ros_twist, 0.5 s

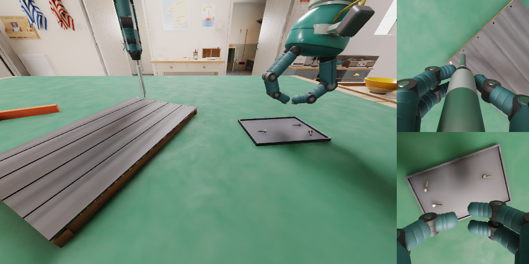R 443 -187 55, -9 14 -99, 18 98 12, 10, tips 0 -14 129, 12 13 131, -12 13 130. L 566 153 153, 1 0 -100, -94 -35 -1, 19, tips 0 20 145, 12 -16 147, -12 -16 146. Base. Camera 183 -1 152, 84 -1 -54, -1 -100 0

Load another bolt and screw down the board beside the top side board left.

right_twist: {linear: {x: -0.001, y: -0.050, z: -0.024}, angular: {x: -0.26, y: -0.24, z: 1.12}}
right_gripper: {position: 0.010}
right_thumb: {thumb_x: 0.000, thumb_y: 0.000, thumb_z: 0.000}
right_index: {index_x: 0.000, index_y: 0.000, index_z: 0.000}
right_middle: {middle_x: 0.000, middle_y: 0.000, middle_z: 0.000}
left_twist: {linear: {x: 0.000, y: 0.000, z: 0.000}, angular: {x: 0.00, y: 0.00, z: 0.00}}
left_gripper: {position: 0.004}
left_thumb: {thumb_x: 0.000, thumb_y: 0.000, thumb_z: 0.000}
left_index: {index_x: 0.000, index_y: 0.000, index_z: 0.000}
left_middle: {middle_x: 0.000, middle_y: 0.000, middle_z: 0.000}
cmd_vel: {linear: {x: 0.000, y: 0.000}, angular: {z: 0.000}}
